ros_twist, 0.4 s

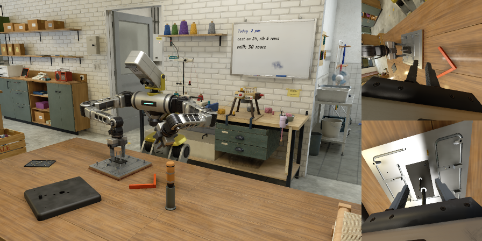R 380 -29 60, 1 1 -100, -99 12 -1, 67. L 442 296 210, -30 -64 -71, 30 64 -71, 20. Base. Camera 1572 1087 666, -84 -49 -24, -50 86 0

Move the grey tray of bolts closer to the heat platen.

right_twist: {linear: {x: 0.001, y: -0.003, z: 0.183}, angular: {x: 0.00, y: 0.00, z: -0.02}}
right_gripper: {position: 0.067}
left_twist: {linear: {x: 0.000, y: 0.000, z: 0.000}, angular: {x: 0.00, y: 0.00, z: 0.00}}
left_gripper: {position: 0.020}
cmd_vel: {linear: {x: 0.000, y: 0.000}, angular: {z: 0.000}}
